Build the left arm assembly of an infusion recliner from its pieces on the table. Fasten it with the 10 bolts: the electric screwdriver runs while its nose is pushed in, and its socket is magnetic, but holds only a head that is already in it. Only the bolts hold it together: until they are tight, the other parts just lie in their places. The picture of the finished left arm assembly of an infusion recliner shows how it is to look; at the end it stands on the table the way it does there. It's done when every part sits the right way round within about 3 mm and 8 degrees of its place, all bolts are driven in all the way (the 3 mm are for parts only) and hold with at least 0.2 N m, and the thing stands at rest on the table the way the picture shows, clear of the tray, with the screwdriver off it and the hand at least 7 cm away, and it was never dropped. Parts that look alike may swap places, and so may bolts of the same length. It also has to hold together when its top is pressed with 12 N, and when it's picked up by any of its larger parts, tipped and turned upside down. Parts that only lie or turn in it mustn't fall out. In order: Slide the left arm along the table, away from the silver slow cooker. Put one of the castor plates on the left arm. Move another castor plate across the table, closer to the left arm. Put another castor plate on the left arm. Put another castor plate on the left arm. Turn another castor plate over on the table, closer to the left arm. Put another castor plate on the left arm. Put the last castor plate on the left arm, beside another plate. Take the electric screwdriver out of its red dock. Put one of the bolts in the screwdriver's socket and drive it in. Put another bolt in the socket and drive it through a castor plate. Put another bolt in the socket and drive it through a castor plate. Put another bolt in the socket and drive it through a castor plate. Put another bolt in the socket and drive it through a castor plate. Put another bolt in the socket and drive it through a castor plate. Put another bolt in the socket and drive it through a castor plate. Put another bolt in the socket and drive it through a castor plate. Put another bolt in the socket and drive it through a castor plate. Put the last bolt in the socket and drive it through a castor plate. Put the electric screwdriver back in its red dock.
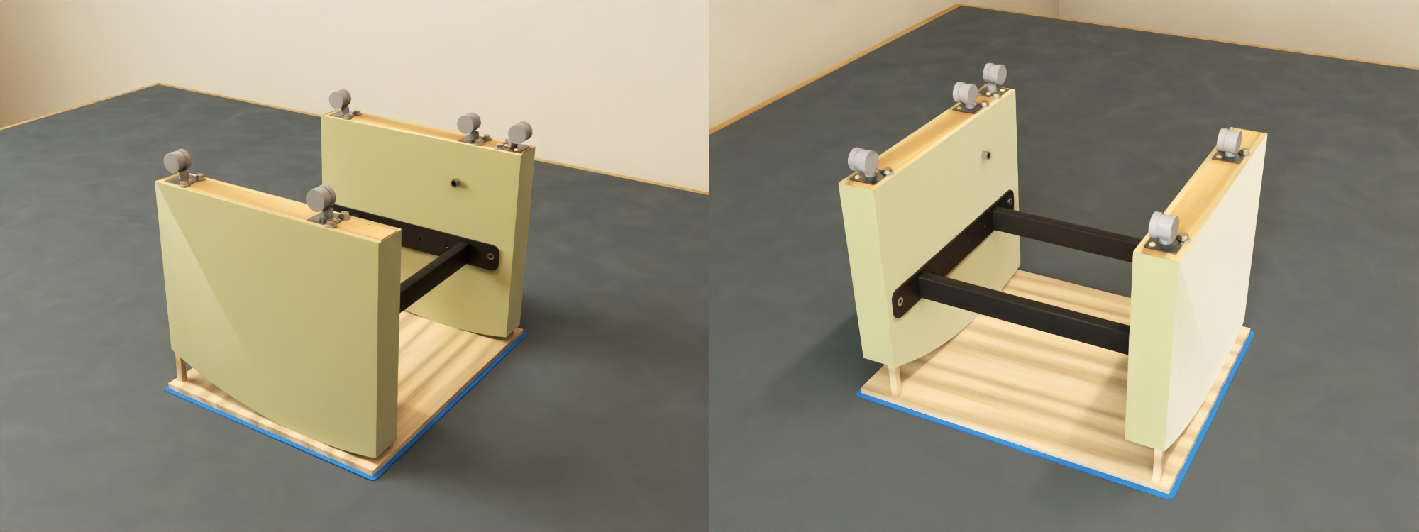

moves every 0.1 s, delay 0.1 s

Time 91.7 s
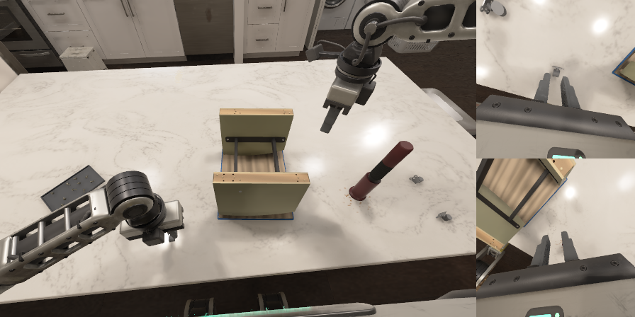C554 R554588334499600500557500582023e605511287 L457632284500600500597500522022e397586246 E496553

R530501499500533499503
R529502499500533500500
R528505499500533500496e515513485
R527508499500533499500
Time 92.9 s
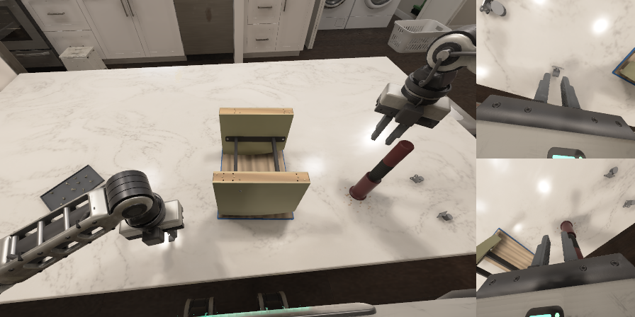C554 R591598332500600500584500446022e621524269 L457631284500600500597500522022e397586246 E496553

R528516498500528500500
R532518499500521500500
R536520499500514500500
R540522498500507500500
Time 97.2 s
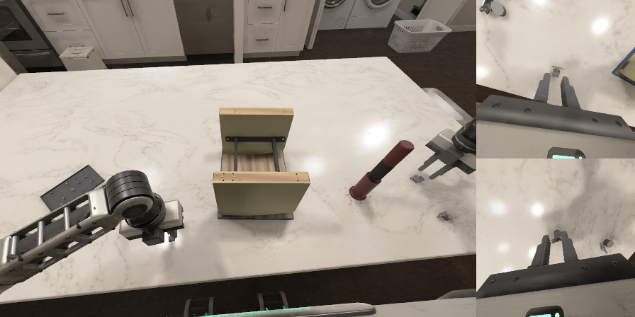C554 R642631329500600501549500413022e620539271 L457632284500600500597500522022e397586246 E496553

L500511500500502499500
L500512500
L500511500
L500509500
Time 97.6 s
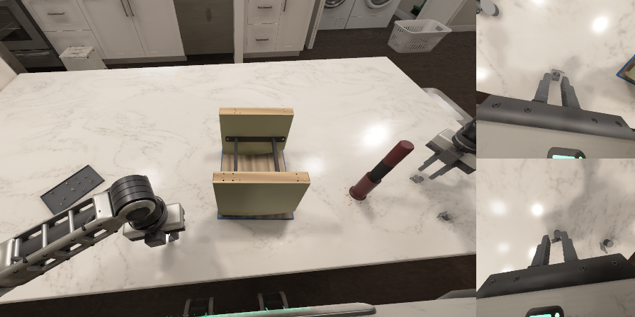C554 R642631329500600501549500413022e620539271 L457636284501600500598499521022e397586245 E496553

L500506500
L500503500
L500501500
hold
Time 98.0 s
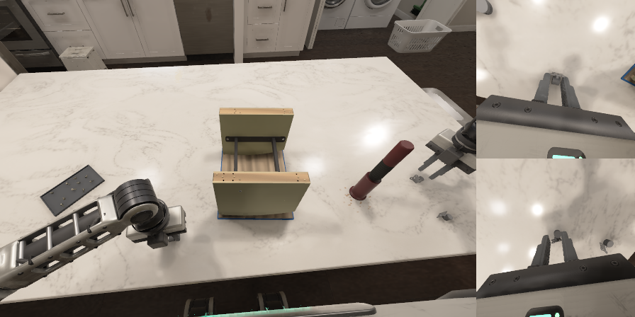C554 R642631329500600501549500413022e620539271 L457639284501600500598499521022e397587244 E496553

L500500500500500500478
hold
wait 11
L500499500
L500495500
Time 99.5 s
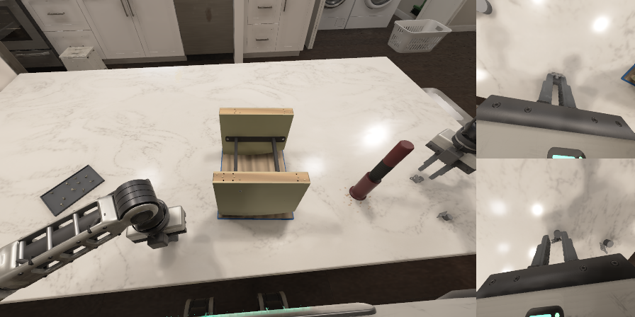C554 R642631329500600500549500413022e620539271 L457639284501600500598499521012e397587244 E496553

L502489504500498499500
L506483509500495495500
L511478516499491491500
L516475526498486486500
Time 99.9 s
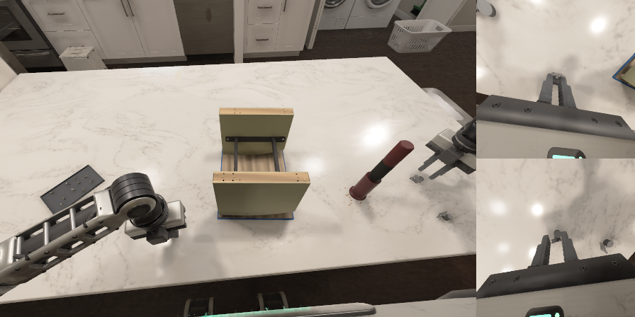C554 R642631329500600500549500413022e620539271 L458634286504600500597496524012e397586246 E496553

L520474533497482482500
L524474536495480481500e516505511
L526474538494480480500
L525473539493480479500
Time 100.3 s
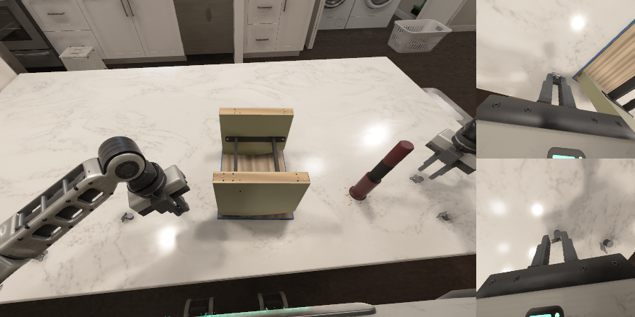C554 R642632329500600500549500413022e620539271 L467623299529596499584475549012e402588251 E496553

L524473539491481479500
L524472539489482480500
L525471539488482480500
L525471538487483480500
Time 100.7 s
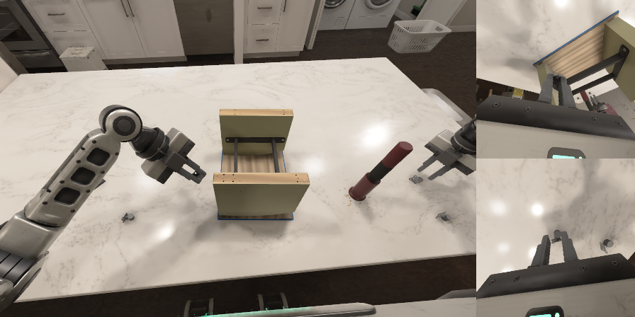C554 R642632329500600501549500413022e620540272 L478611317558582499555462574012e411590259 E496553

L524472537486485480500
L523472538485486480500
L522471538484487480500
L522471537483489480500
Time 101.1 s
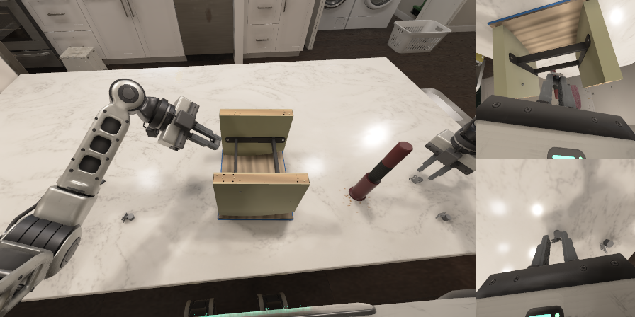C554 R642632329500600501549500413022e620540271 L489599334580560499524468592012e423589269 E496553

L522474535483490481500
L520481534484492482500
L517490529486494485500
L512500521490496490500
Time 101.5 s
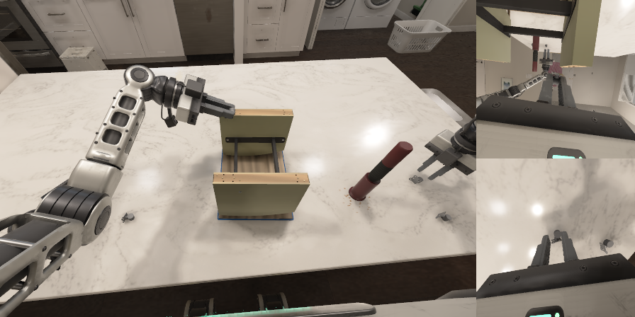C554 R642632329500600501549500413022e620540272 L498587350594533500504490599012e435583280 E496553

L506506512495497495500
L502507505498499498500
L500505501
L500503500500500500500
